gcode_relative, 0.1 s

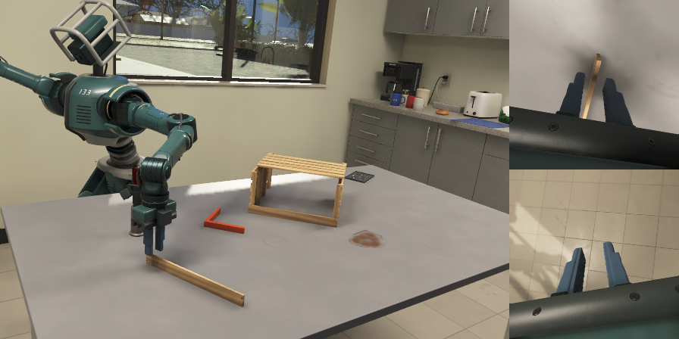R 570 -249 294, 58 1 -82, 0 -100 0, 25. L 330 712 52, 0 0 -100, -100 -9 0, 25. Base. Camera 1019 1549 589, -76 -59 -28, -63 77 8

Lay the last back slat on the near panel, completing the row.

T2 G91 G1 X0.5 Y0.3 Z-6.9
